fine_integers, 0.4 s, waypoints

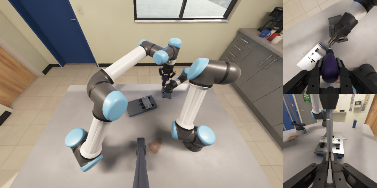R 501 -228 876, -48 84 -24, 87 49 -1, 3. L 491 -210 1069, -1 0 -100, -41 -91 0, 34. Camera -86 -1 1616, 60 -1 -80, -1 -100 0
50063,-22819,87573,-9473,-16177,-7334,293,49073,-20990,106868,30713,-6573,-106,3404

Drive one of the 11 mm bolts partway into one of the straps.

50062,-22820,87580,-9477,-16169,-7347,1800,49054,-21000,106847,30719,-6573,-91,2458
